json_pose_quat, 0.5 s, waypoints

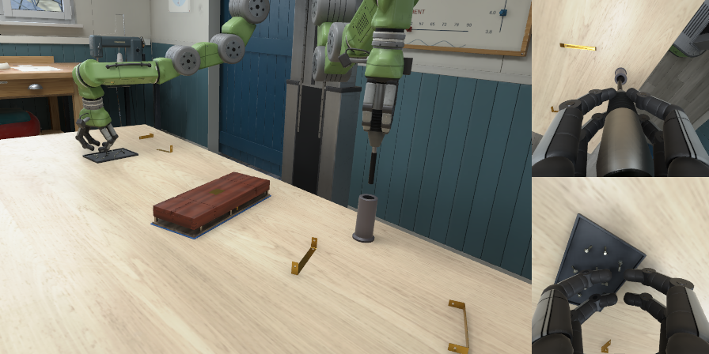R 613 -307 21, -10 -16 -98, 66 -75 6, 14, tips 18 -18 131, 18 12 130, -18 12 130, -18 -12 130. L 375 604 251, 0 0 -100, -86 -50 0, 13, tips 19 15 144, 18 -13 144, -18 -13 145, -18 15 144. Base. Camera 1110 1116 423, -62 -71 -32, -76 64 5
{"right": {"position": [0.613, -0.307, 0.021], "rotation": [0.060, 0.933, 0.347, -0.074], "gripper": 0.014, "thumb": [0.018, -0.018, 0.131], "index": [0.018, 0.012, 0.130], "middle": [-0.018, 0.012, 0.130], "ring": [-0.018, -0.012, 0.130]}, "left": {"position": [0.375, 0.604, 0.251], "rotation": [0.000, -0.867, 0.499, -0.001], "gripper": 0.013, "thumb": [0.019, 0.015, 0.144], "index": [0.018, -0.013, 0.144], "middle": [-0.018, -0.013, 0.145], "ring": [-0.018, 0.015, 0.144]}, "base": [0.000, 0.000, 0.000]}

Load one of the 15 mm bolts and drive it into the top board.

{"right": {"position": [0.613, -0.306, 0.018], "rotation": [0.063, 0.933, 0.348, -0.070], "gripper": 0.003, "thumb": [0.018, -0.012, 0.130], "index": [0.018, 0.012, 0.131]}, "left": {"position": [0.374, 0.604, 0.252], "gripper": 0.000, "thumb": [0.018, 0.000, 0.137], "index": [0.019, 0.010, 0.132], "middle": [-0.017, 0.012, 0.132], "ring": [-0.017, -0.012, 0.131]}}
